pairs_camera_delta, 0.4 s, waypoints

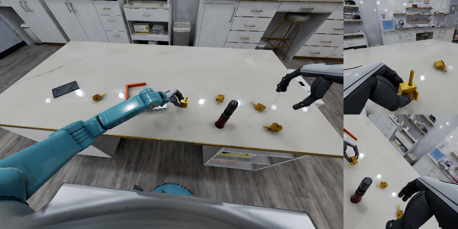R 373 -57 363, 0 57 82, -8 -82 57, 59, tips 15 10 124, 21 84 125, 4 84 125. L 55 -62 630, 62 47 63, -13 85 -51, 15, tips 16 -33 124, 21 -63 125, 4 -62 125. Base. Camera 538, 0 -57 -82

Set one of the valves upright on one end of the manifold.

R: position x=+0 y=+0 z=+0 grip=-1 thumb thumb_x=+0 thumb_y=+0 thumb_z=+0 index index_x=+0 index_y=+0 index_z=+0 middle middle_x=+0 middle_y=+0 middle_z=+0 | L: position x=-28 y=-8 z=-10 rotation rx=+14.6 ry=-5.0 rz=+19.9 grip=-13 thumb thumb_x=+1 thumb_y=-14 thumb_z=-5 index index_x=+0 index_y=+9 index_z=-3 middle middle_x=+0 middle_y=+4 middle_z=-2
